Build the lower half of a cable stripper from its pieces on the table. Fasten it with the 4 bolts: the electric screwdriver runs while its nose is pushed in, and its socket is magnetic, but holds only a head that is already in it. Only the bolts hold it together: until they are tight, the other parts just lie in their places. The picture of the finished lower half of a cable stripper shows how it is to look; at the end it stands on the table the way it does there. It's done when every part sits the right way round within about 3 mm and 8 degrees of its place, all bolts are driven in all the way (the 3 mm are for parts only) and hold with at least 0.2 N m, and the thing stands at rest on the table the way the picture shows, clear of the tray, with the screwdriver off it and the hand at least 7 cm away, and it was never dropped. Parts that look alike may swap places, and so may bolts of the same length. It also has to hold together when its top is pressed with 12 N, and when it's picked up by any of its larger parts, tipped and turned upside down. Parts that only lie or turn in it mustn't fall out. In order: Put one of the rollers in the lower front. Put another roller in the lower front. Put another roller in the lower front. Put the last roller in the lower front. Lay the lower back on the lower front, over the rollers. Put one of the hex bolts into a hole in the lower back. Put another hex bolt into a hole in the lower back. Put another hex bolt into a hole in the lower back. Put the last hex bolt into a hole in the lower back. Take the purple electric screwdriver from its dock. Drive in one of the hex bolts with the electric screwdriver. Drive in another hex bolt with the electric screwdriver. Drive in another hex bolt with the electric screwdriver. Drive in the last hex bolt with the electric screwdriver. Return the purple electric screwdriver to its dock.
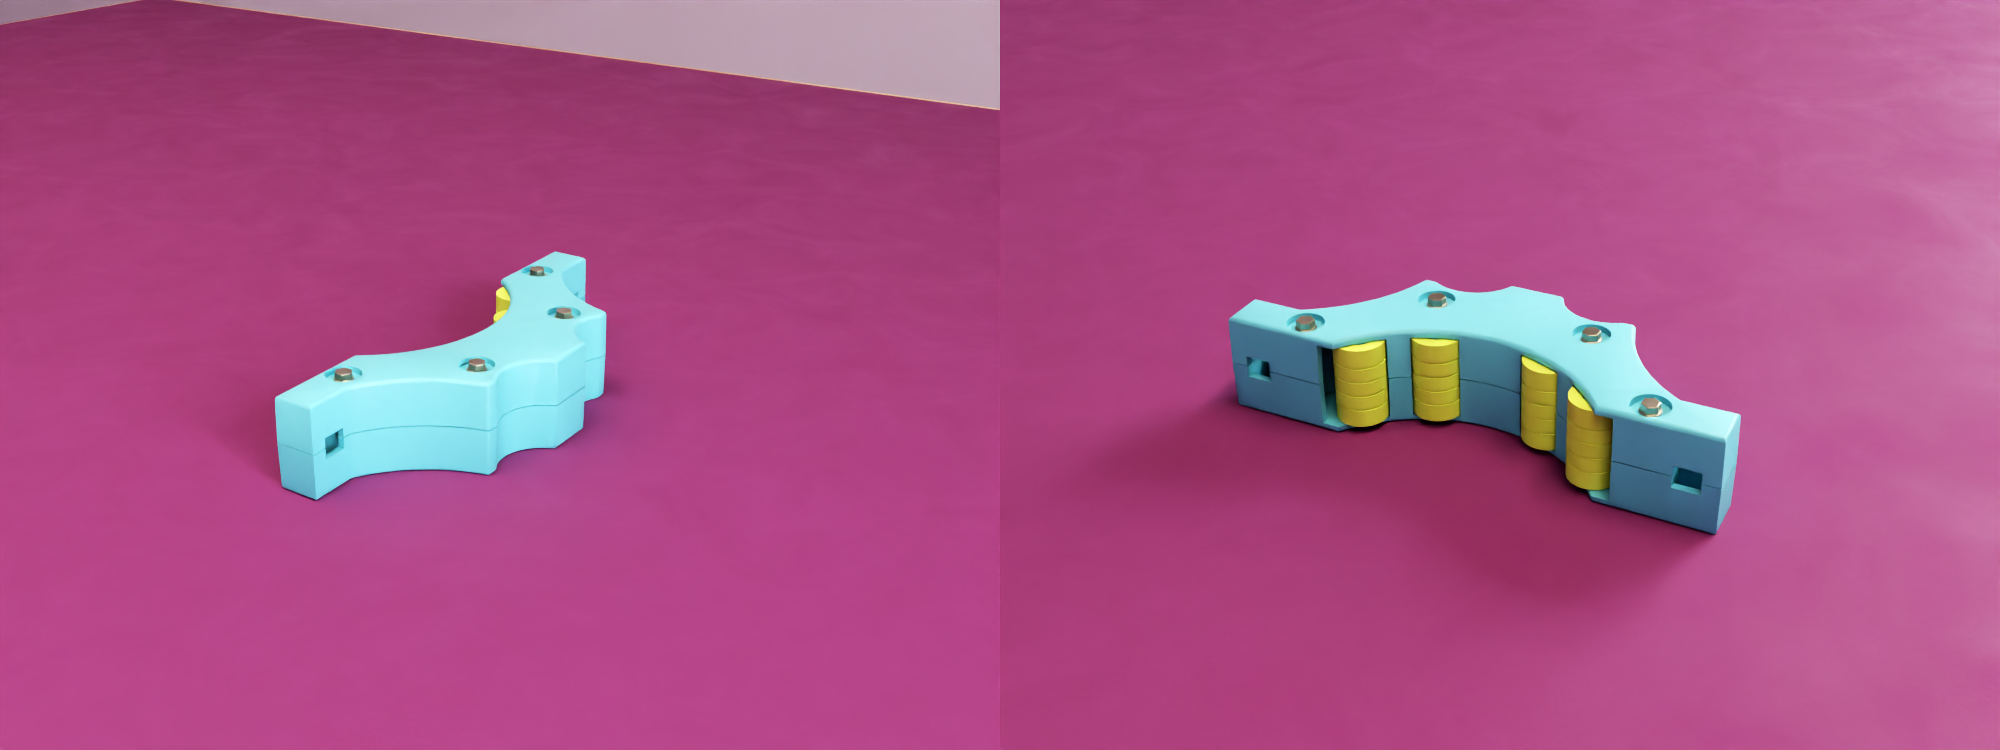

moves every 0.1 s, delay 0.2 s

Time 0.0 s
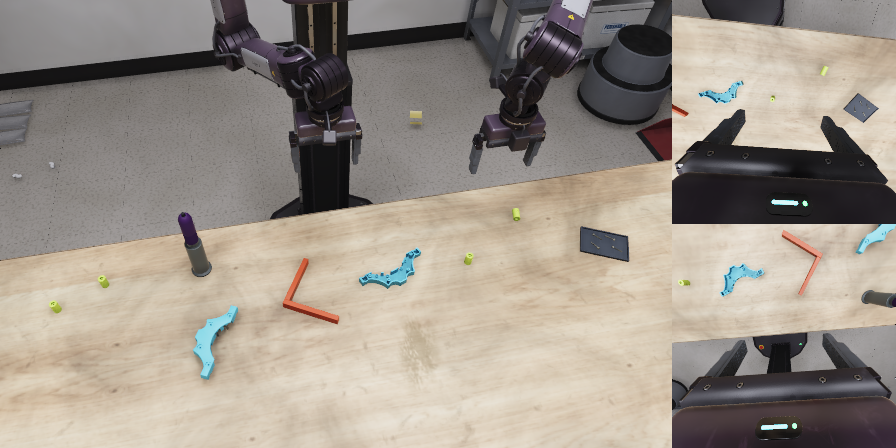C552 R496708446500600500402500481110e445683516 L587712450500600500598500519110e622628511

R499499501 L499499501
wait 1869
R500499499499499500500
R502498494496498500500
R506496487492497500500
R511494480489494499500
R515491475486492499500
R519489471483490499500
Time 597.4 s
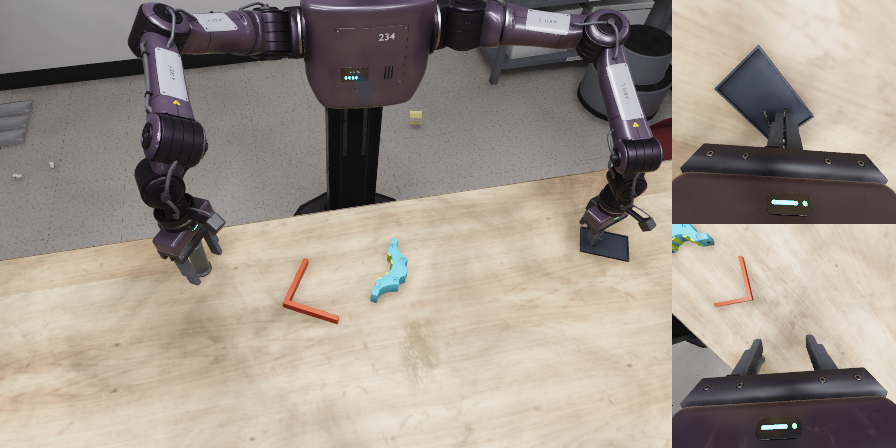C552 R441715388516598493459500409062e421645468 L659778450500600499414500450002e647677517

L499500503501500500515
L500500502501500500508
L500500502500500500500
hold
L499500501
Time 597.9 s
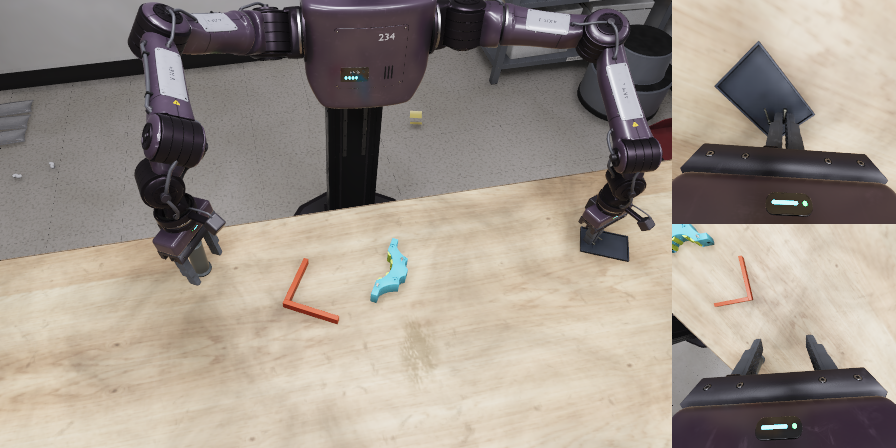C552 R441715388516598493459500409062e421645468 L658778451500600500414500450011e647677517

hold
hold
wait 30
L499498501
L499496501
L500492500
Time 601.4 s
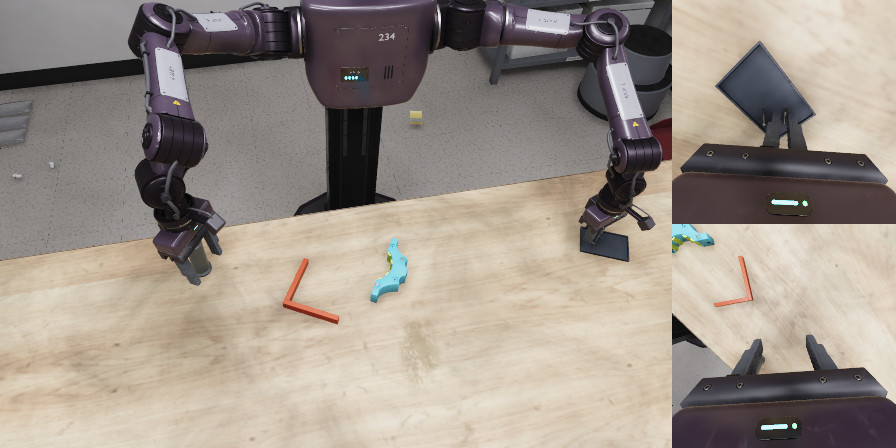C552 R441715388516598493459500409062e421645468 L658778451500600500414500450009e647677517

L501487498
L502484495501501501507
L503484493
L503487492502501501500
L504491493
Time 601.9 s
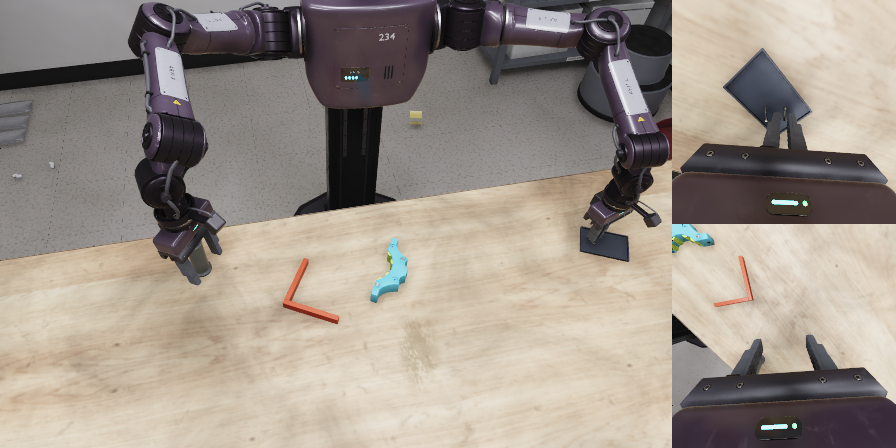C552 R441715388516598493459500409062e421645468 L659773449499600500413499450009e647677517

L503494495
L502496498
L500498500500500500500
hold
hold
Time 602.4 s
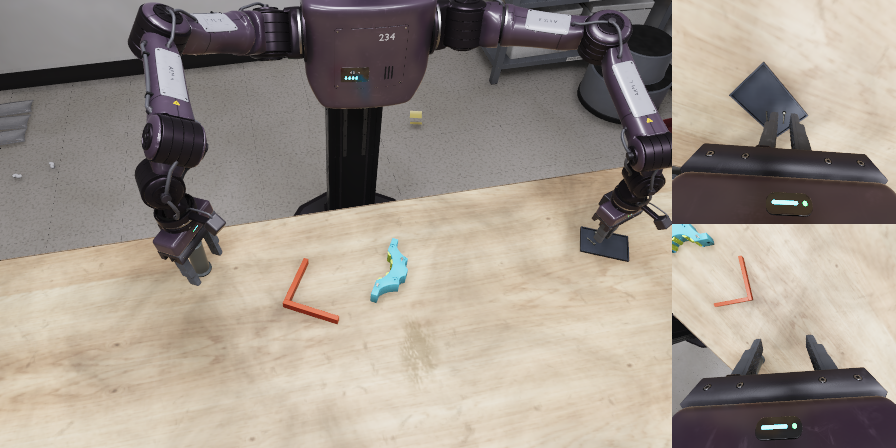C552 R441715388516598493459500409062e421645468 L661769446498600502413500451016e646675513

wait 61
L499500501500500500495
L499501501
L499504501
L499508501500500500505
L499511501
L499511501
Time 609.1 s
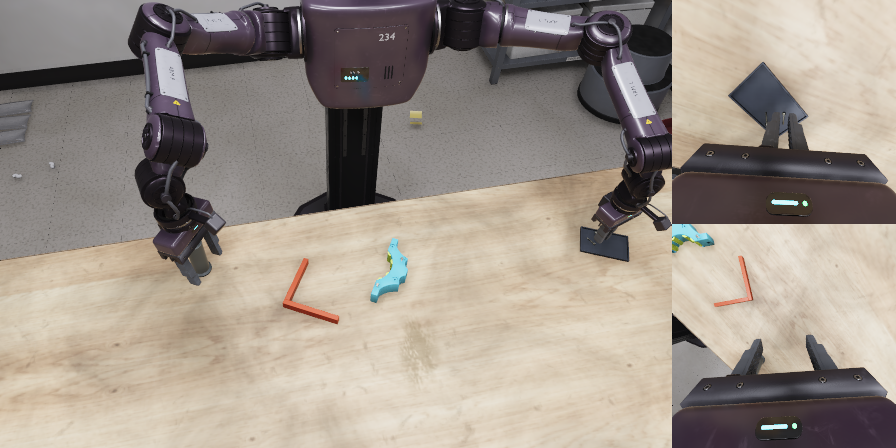C552 R441715388516598493459500409062e421645468 L661771446498600502413500451011e646675512

L498510501
L498508501500500500500
L499506501
L499504501
L499502501
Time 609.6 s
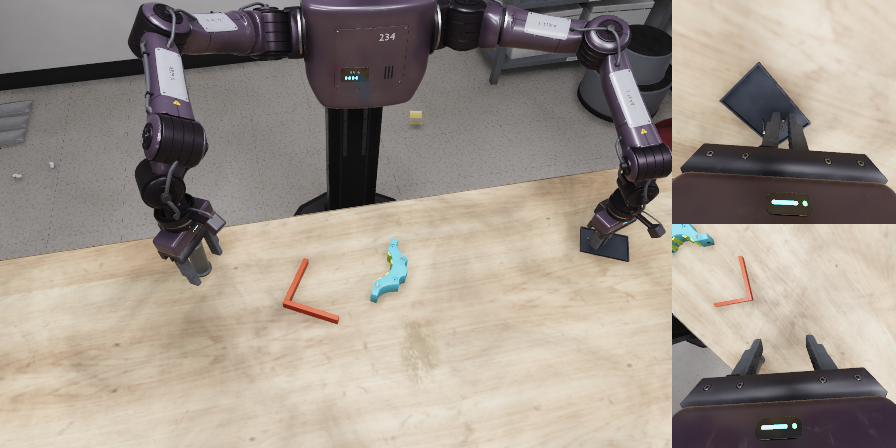C552 R441715388516598493459500409062e421645468 L661777446498600503413500451011e646677510

hold
L500500501500500500489
hold
hold
hold
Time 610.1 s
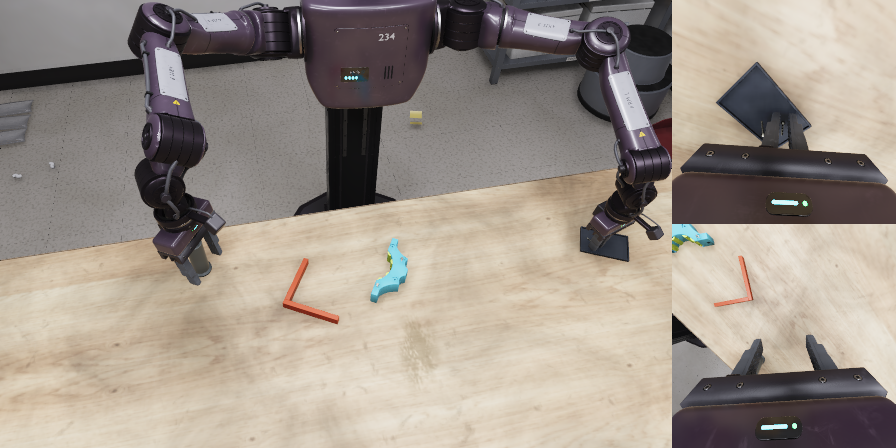C552 R441715388516598493459500409062e421645468 L661778446498600503413500451011e645678510

hold
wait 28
L499499501
L499496501
L498491501500501501500
L492486501500504503500
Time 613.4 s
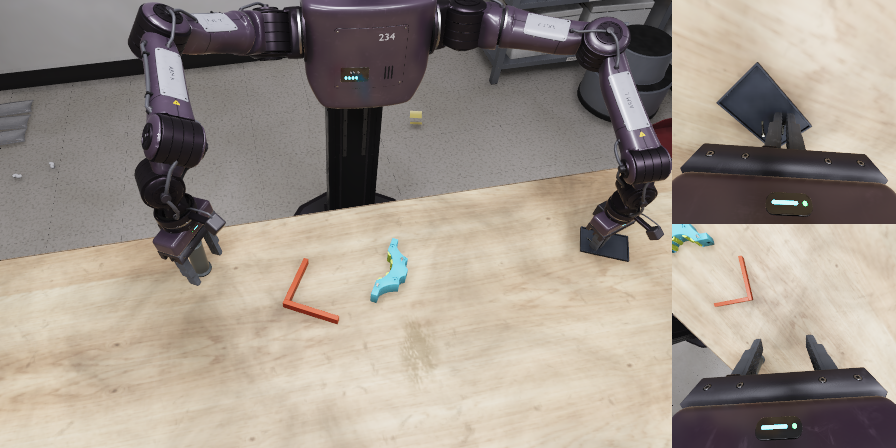C552 R441715388516598493459500409062e421645468 L661778446498600503413500451006e645678510

L484482502499508505500
L471481502498513509500
L460480501498518513500
L452480501497522516500
L446480500495524518500
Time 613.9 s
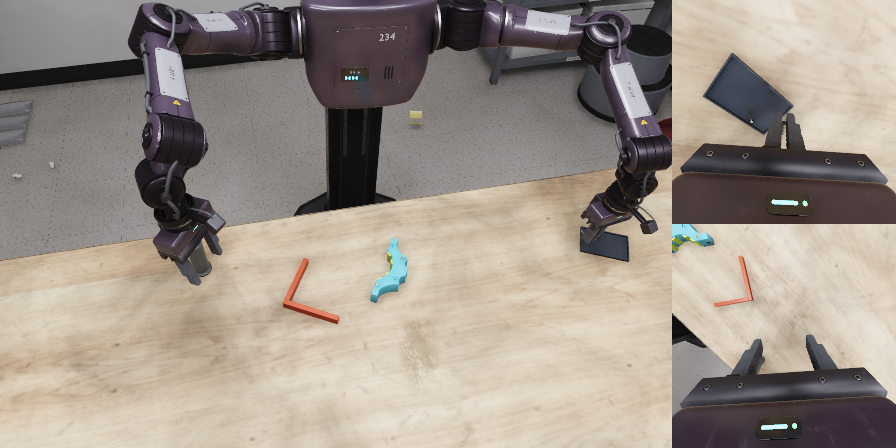C552 R441715388516598493459500409062e421645468 L651770446488599502407489465006e646676513

L443483501493524518500
L442486500491524518500
L442488499489524519500
L441489498487523520500
L440491498485522520500e499501497
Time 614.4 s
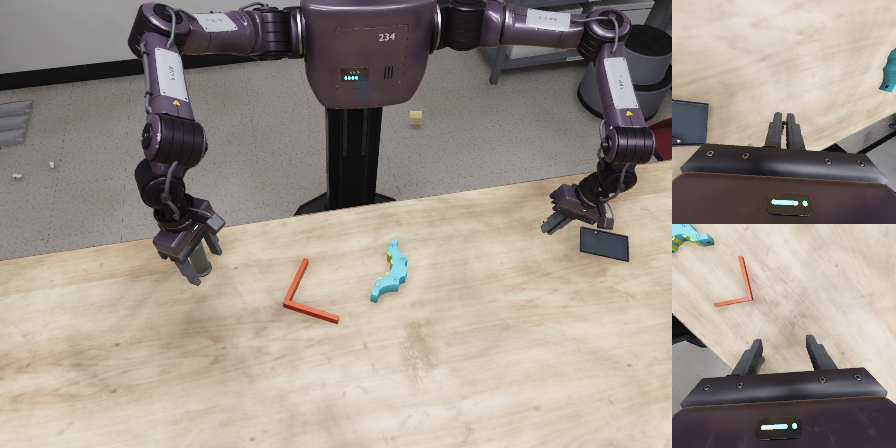C552 R441715388516598493459500409062e421645468 L622761445458591502410458512006e647676516

Re504503497 L440492499484522519500
L441492498482521519500e498504494
L442493497481519520500
L442492495480517520500
L443495497479516519500
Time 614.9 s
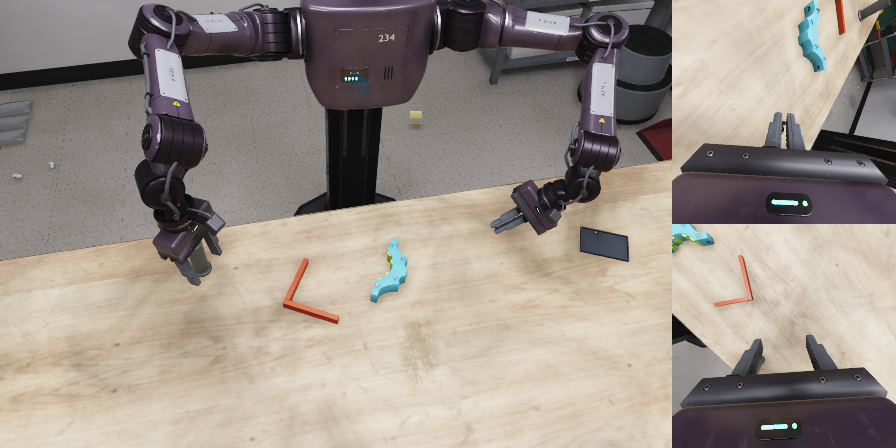C552 R441715388516598493459500409062e421646468 L590756443429571501444442559006e647678515

L443496498477515519500
L444499499476513519500
L445501500476511519500
L448502499475509519500
L452505500476507518500e487523477
